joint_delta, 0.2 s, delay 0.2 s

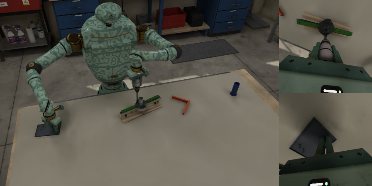R joints 77 64 -83 82 -125 89 -147, 513 -450 17, 0 0 -100, 65 76 0, 6. L joints 99 30 -78 111 137 -127 -39, 448 98 209, 0 2 -100, 26 -97 -2, 36. Torso joints 252. Base. Camera 1556 -194 1159, -72 20 -66, 27 96 0

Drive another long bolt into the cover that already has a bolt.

R498506500509500499504499 L492501503500494503495490
